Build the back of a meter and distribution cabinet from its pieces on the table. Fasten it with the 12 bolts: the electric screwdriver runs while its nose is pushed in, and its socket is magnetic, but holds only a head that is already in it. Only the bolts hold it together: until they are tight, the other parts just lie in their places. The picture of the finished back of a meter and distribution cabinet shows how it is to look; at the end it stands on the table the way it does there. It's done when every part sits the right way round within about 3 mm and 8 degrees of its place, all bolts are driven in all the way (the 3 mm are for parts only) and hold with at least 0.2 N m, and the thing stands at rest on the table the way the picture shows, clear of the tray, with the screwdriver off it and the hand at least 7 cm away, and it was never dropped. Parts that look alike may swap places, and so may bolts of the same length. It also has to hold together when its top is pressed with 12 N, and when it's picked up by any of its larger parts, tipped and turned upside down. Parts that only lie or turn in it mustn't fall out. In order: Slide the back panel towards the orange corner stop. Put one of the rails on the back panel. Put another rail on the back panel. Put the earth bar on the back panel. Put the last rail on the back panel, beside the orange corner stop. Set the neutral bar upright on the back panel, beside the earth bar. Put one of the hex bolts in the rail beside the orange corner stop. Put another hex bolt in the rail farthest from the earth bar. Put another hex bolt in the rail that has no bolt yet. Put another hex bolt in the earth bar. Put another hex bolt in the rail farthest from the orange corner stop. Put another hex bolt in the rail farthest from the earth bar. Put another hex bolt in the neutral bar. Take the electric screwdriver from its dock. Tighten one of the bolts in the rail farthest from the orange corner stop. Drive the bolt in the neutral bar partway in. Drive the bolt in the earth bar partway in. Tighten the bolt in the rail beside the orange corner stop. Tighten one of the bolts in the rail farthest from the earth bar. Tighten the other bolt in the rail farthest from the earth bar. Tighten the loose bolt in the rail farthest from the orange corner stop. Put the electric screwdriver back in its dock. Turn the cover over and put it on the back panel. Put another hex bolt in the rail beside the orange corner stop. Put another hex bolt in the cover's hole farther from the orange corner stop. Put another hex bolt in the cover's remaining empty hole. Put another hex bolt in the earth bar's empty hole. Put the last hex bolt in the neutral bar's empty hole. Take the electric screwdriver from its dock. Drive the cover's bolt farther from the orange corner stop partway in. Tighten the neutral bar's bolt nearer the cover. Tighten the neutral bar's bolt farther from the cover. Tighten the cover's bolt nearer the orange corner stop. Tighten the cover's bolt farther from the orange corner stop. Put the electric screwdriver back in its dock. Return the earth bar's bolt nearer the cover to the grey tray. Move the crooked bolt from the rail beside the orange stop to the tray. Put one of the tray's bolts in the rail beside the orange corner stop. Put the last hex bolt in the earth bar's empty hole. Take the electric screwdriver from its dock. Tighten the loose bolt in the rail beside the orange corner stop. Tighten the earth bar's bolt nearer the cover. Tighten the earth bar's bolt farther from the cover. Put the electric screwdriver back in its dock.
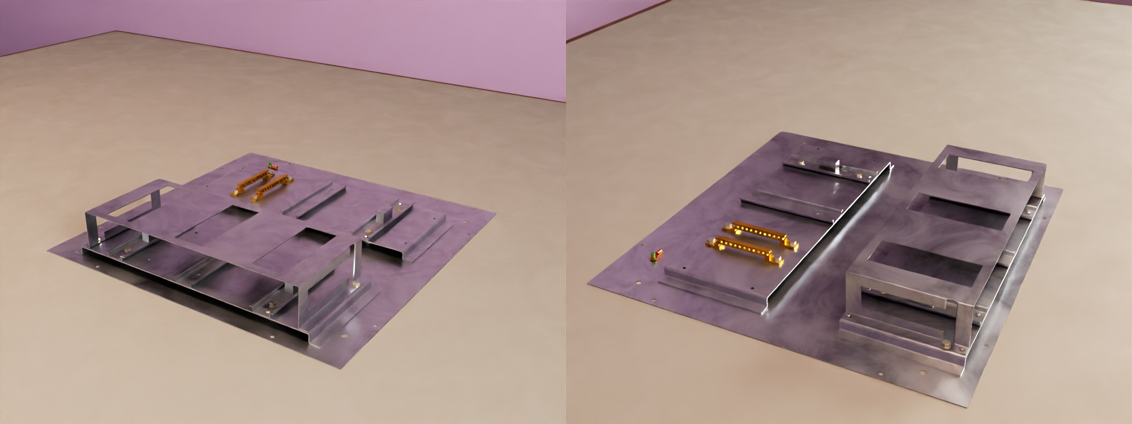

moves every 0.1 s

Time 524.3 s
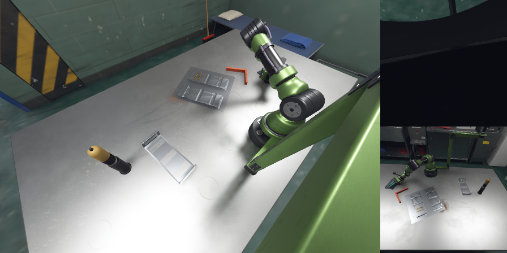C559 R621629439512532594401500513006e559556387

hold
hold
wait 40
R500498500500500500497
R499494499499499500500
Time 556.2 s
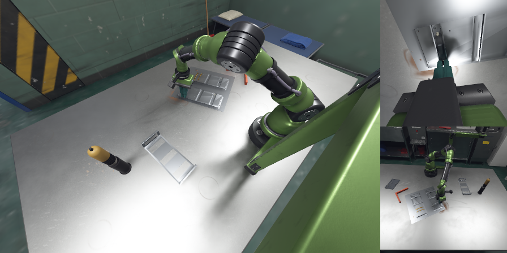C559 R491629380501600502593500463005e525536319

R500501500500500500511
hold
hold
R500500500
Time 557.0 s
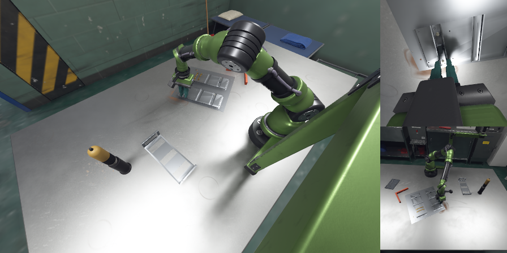C559 R491628380501600502593500463016e525535319

R499495500
R500496500
hold
hold
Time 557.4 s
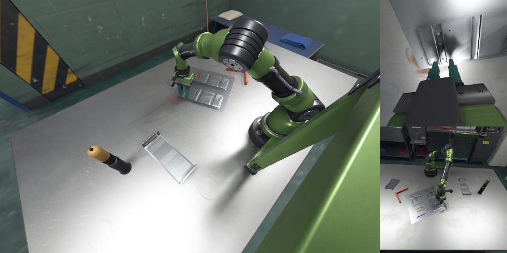C559 R491626380501600502593500463026e526534319

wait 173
R501499500
R503495501499499500500
R508491503498497500500
R517492506496492501500
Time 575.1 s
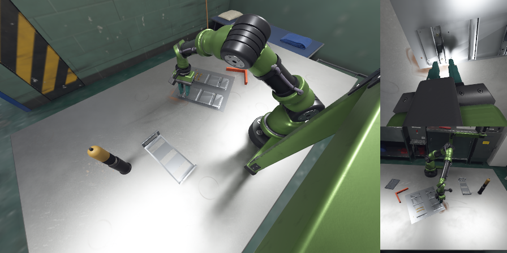C559 R493624381501600501594500465026e527532320

R527493510493487501500
R537492513490482502500e516484527
R543490515489479502500
R547490516488477501500
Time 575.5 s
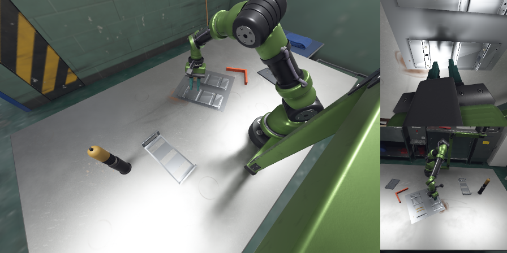C559 R508621386499599487600499490026e535525331

R549491517487476499500
R551492518487476498500
R552494519487475497500
R552495519487475496500
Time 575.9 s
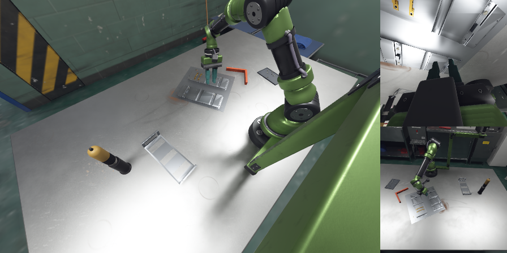C559 R531617394510595469596499528026e542523347

R552496519488475495500e507510528
R553498520488474493500
R554499520489474492500
R554500520490474491500
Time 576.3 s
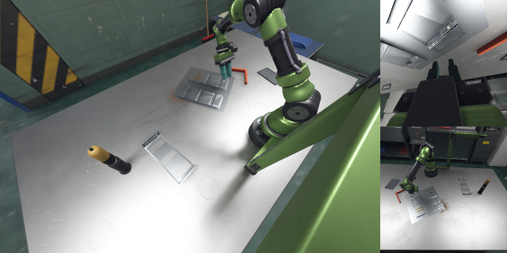C559 R555616403532586461578499562026e546528359

R554501520490474490500
R554501520491474489500
R555501519493473488500e497509506
R556502519494473487500
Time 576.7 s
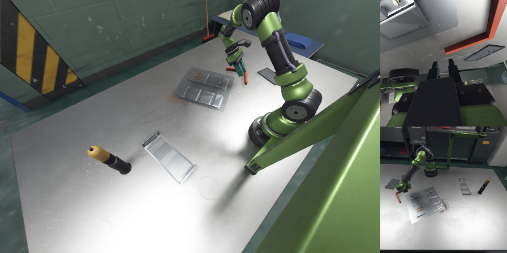C559 R579616412560573468547499588026e547532364

R556503520495474486500
R555504520497474486500
R553505520498473486500
R553507519500474486500
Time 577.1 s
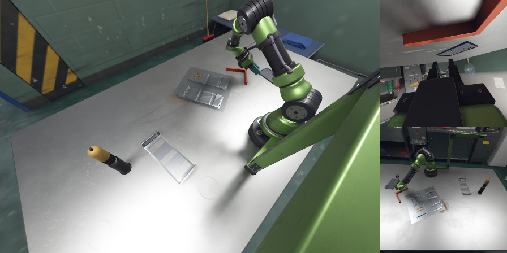C559 R604618420582556493509500600026e545536366

R551508518502475487500
R548509517502476488500
R543510515503477489500e474542503
R536510513503481491500
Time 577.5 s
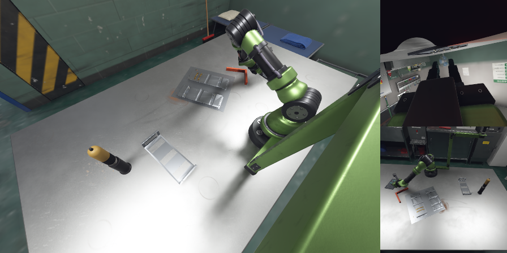C559 R626622428588539525473500596026e538548368

R526509510502486494500
R515510505502492497500
R507509502502496499500
R502505501
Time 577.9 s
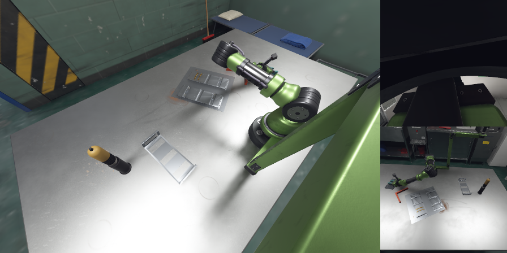C559 R634626431586533538459500591026e531567369

hold
hold
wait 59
R500500500500500500492
R498500499
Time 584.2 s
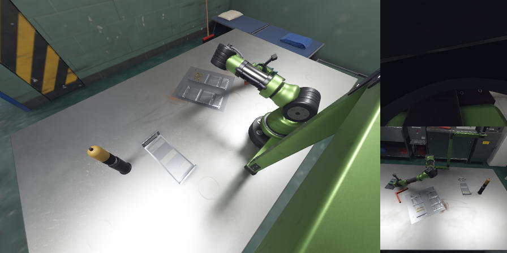C559 R634627431586533539459500591026e531568369

R496500498
R494500498
R493501499500501500495
R493502499
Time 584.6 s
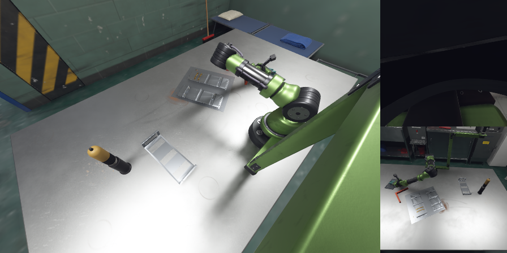C559 R631627430586533538460500592013e530566368

R495502498
R498503499
R502503501
R504502502
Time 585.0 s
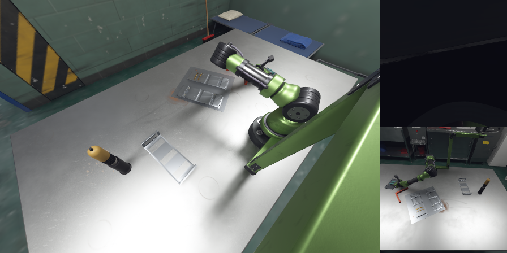C559 R630628430586533538460500592013e530566368

R505501502
R505500502
R505499502
R505499502
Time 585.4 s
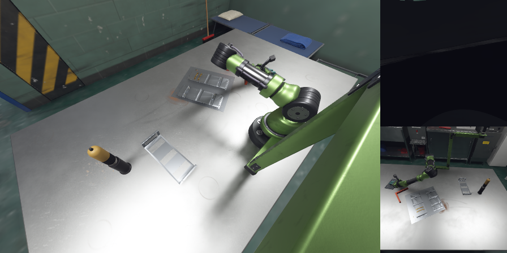C559 R632628431586533538460500592013e531567369

R504500502
R502502501
R501503500
hold
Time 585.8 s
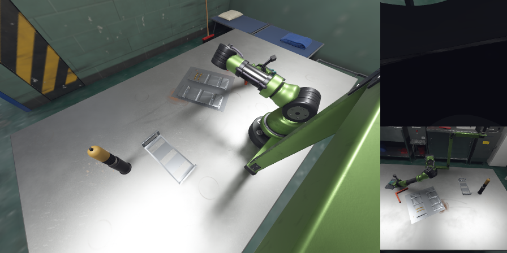C559 R634628431587533538460500592012e531568370

hold
R500502500500500500497
hold
hold
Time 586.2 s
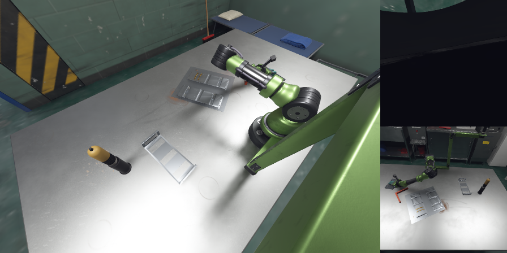C559 R634628431587532538460500592012e531569370

R500502500500500501507
hold
hold
hold
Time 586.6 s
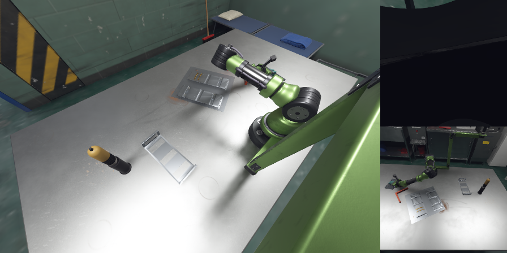C559 R634628431587532538460500592009e531568370

hold
hold
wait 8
R499502500
R499501500
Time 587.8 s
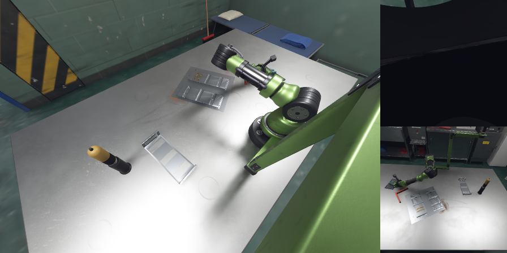C559 R634628431587532538460500592010e531568370

R499501499
hold
R499501500
hold
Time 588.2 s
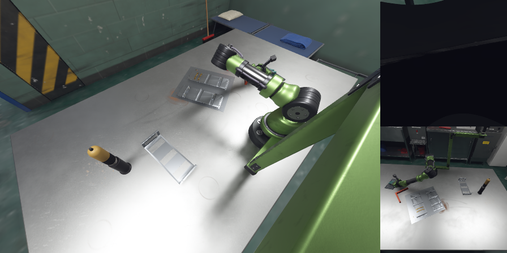C559 R634628431587533538460500592010e531568369

hold
hold
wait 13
R499500500500500500497
hold
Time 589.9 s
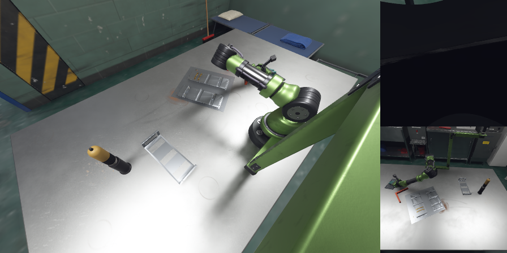C559 R633628431587533538460500592010e531568369

hold
hold
R500501501
R500500501500500500497
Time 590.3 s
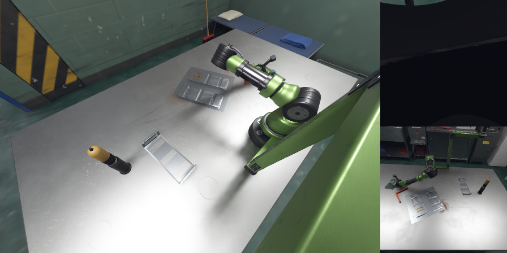C559 R633628431587533538460500592000e531568369

R500500500
hold
hold
hold
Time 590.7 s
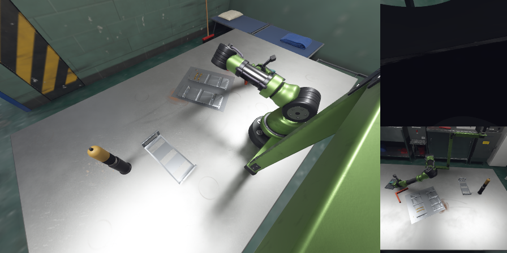C559 R633628431587533538460500592000e531568369

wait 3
R500500500500500500514
R500500500500500500513
hold
hold
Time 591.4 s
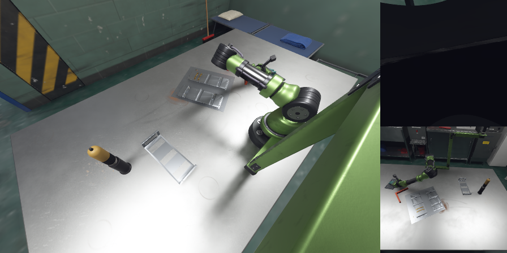C559 R633628431587533538460500592014e531568369

hold
hold
hold
hold
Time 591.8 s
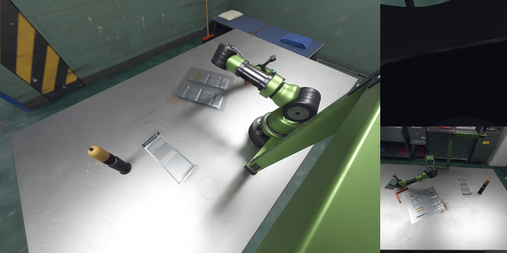C559 R633628431587533538460500592013e531568369

hold
hold
hold
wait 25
R500498500
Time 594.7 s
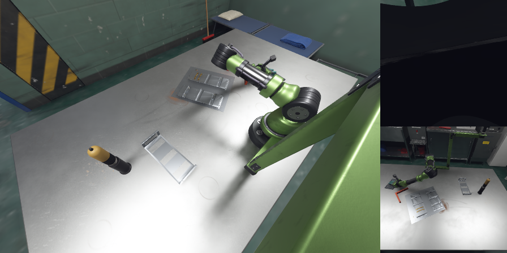C559 R633628431587533538460500592013e531568369

R500496500500500500513
R501496500
R501497501
R501498500
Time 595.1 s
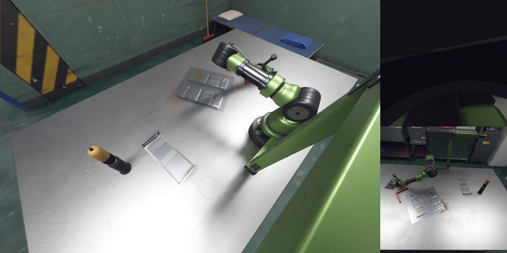C559 R634627431587533538460500592026e532567369

hold
R500500500
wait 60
R499500500500500500492
R498500498500498500500
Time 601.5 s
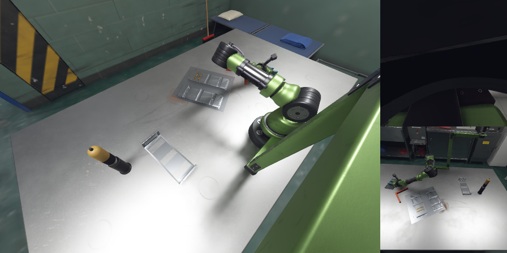C559 R633626431587533538460500592026e532566369

R496501497500495500500
R495501496500493500500
R495502496500494500500
R498504498500497500495
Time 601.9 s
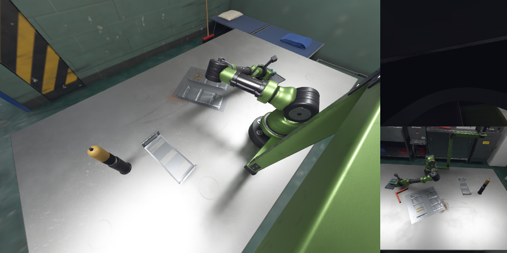C559 R632627430583533545452500588013e525578363

R501504500
R502503502
R504501503
R505501503
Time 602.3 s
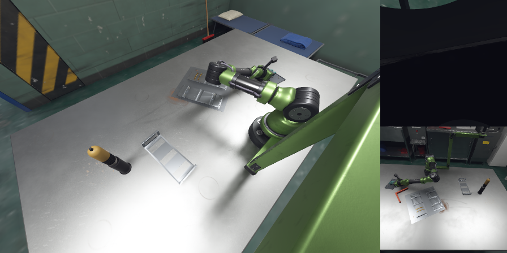C559 R633628431583533546452500588013e525581363

R504501502
R503501501
R501502501
hold
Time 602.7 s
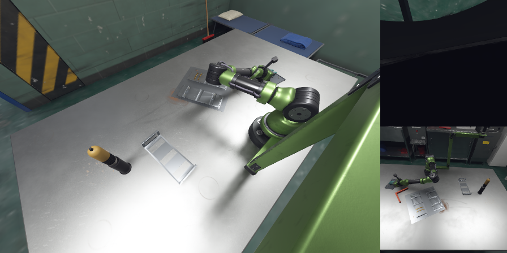C559 R634629431583532545452500588013e526582364

hold
R500501500499499501497
hold
R500501500500500500500
R500501500500500500506
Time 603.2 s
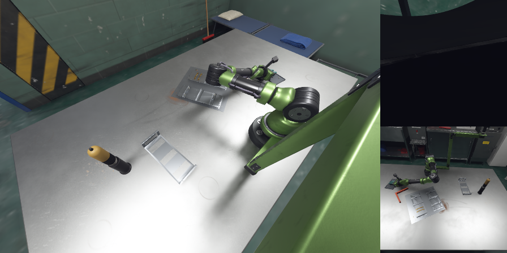C559 R634629431583533546451500587010e526583364

hold
hold
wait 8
R500501500500500500497
hold
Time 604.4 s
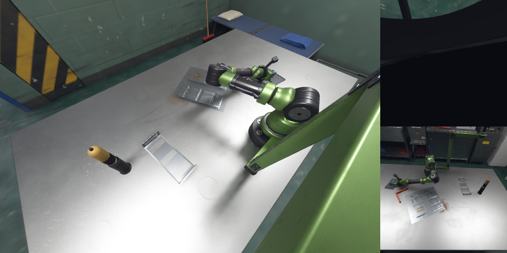C559 R634629431583533546451500587009e526583364

hold
R500501500500500501508
R500501500500500501497
hold
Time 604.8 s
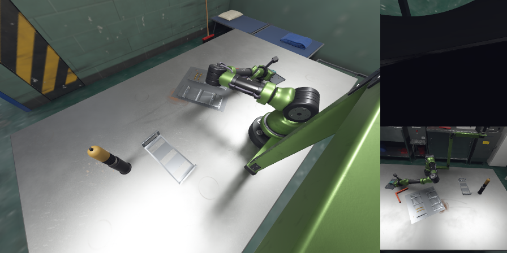C559 R634629431582533546451500587007e526584364

hold
R500501500500500500497
hold
R500500500
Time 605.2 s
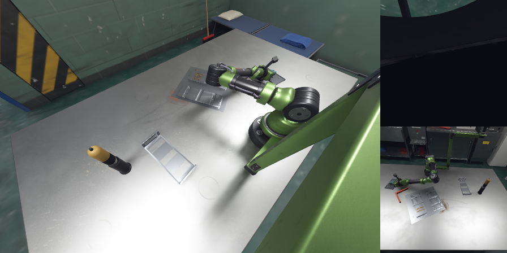C559 R634629431582533546451500587005e526584363

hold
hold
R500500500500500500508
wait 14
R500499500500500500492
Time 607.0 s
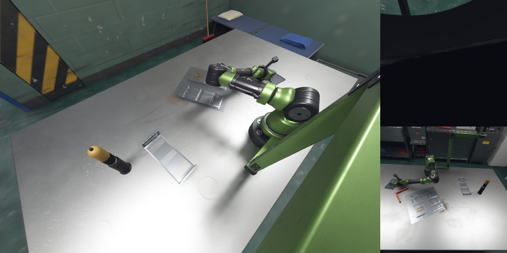C559 R634629431582533546451500587005e526584363

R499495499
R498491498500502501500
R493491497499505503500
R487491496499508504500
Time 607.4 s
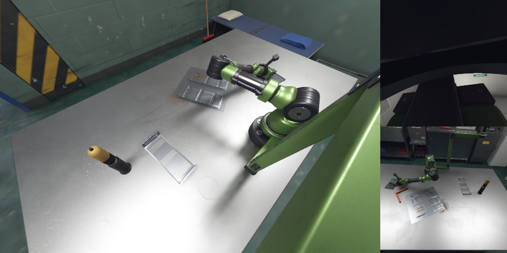C559 R632626430583535543454499589005e527572365

R481490494499511505500
R472489489497517508500
R464488483497523511500
R457489478498527513500
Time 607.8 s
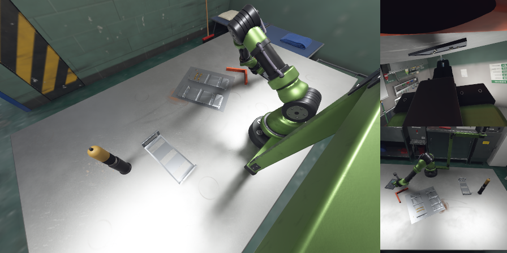C559 R620621425586546521478497598005e542539366

R452491475498529515500
R450492474499530516500
R449494474501530516500
R450497474504531515500
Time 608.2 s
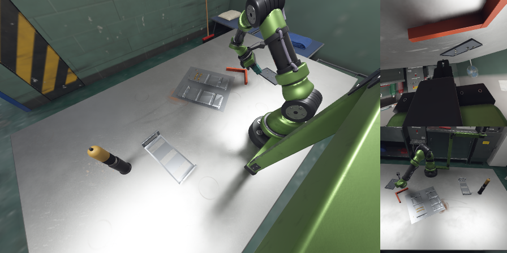C559 R599617414574565484522498597005e550529364

R452498474505531514500
R453500474507531514500
R454501473509531513500
R455501471510531512500
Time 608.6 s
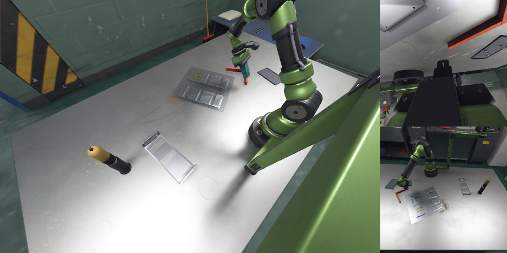C559 R580616404550580466559498580005e553524360

R456502471511531511500e503483477
R456503471512531509500
R456504471513531507500
R457504471514530506500
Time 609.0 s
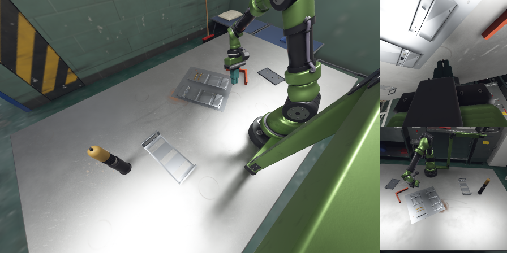C559 R558617390516593466592498539005e555515348

R458504471515530504500
R459507470515530502500
R461509470514529501500
R465510473513527500500
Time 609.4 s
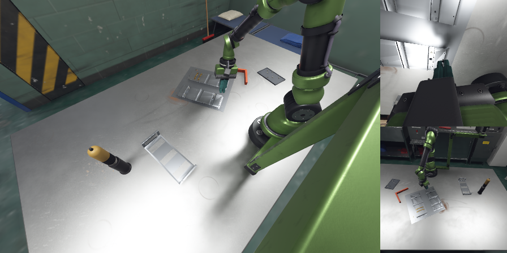C559 R542619378502598482600498500005e558509332

R469510476512524499500
R476510479510519499500
R483509484507514499500
R491510491504509499500
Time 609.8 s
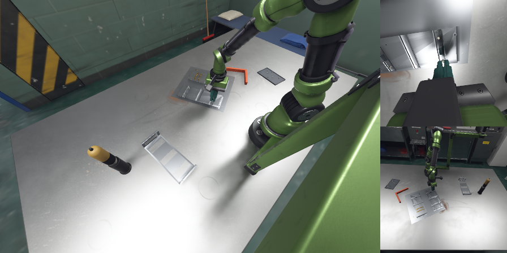C559 R529624367501600500594499466005e555509321

R497509496
R499505498500501500500e499501504
hold
R500500500
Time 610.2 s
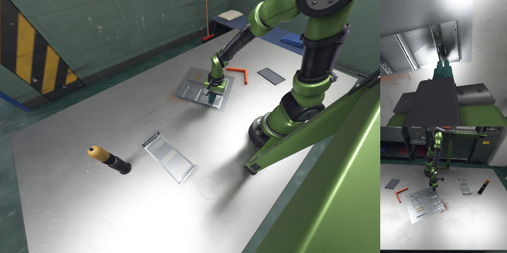C559 R527627366501600501593500462005e553510321

hold
hold
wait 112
R500502500
R500503500
